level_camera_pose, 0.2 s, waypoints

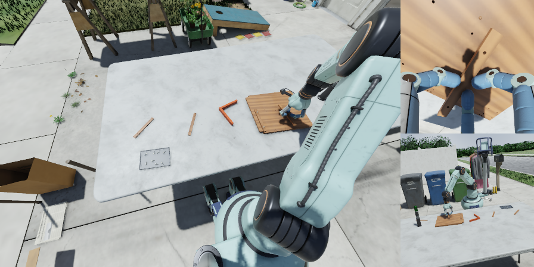R 487 608 444, 5 100 1, 96 -5 28, 17, tips 0 -19 132, 13 8 131, -13 9 131. Base. Head -14 62. Camera 650, 0 88 47, 100 0 0
R622652361505600501596495528017t500500500i500500500m500500500 B500500500 E500500

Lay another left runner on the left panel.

R627652362505600500597495522015t500502500i500498499m501499499 E499499
